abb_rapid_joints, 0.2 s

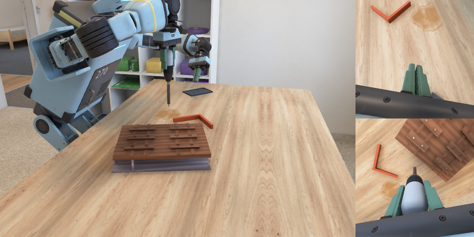R joints 140 41 -83 108 -71 103 -90, 459 -178 1044, 0 0 -100, -34 -94 0, 36. L joints 86 67 -55 103 -65 76 -88, 474 273 871, -5 -66 -75, -90 35 -25, 3. Torso joints 351. Base. Camera 779 -1251 1286, -24 89 -38, 97 25 -1
T_ROB_R: MoveAbsJ [139.5,40.8,-83.1,107.5,-70.5,103.3,-90.2], vmax, fine, tool0;
T_ROB_R: g_MoveTo 36.0;
T_ROB_L: MoveAbsJ [85.7,67.1,-55.1,103.4,-64.6,75.7,-88.1], vmax, fine, tool0;
T_ROB_L: g_MoveTo 2.6;
Set_torso [350.7];
Set_base [0.0,0.0,0.0];

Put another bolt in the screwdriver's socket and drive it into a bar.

T_ROB_R: MoveAbsJ [140.1,49.1,-83.7,111.4,-70.5,104.4,-94.7], vmax, fine, tool0;
T_ROB_R: g_MoveTo 0.6;
T_ROB_L: MoveAbsJ [88.3,70.5,-55.8,103.8,-72.6,82.4,-93.5], vmax, fine, tool0;
T_ROB_L: g_MoveTo 8.6;
Set_torso [347.1];
Set_base [-0.1,-0.1,0.0];
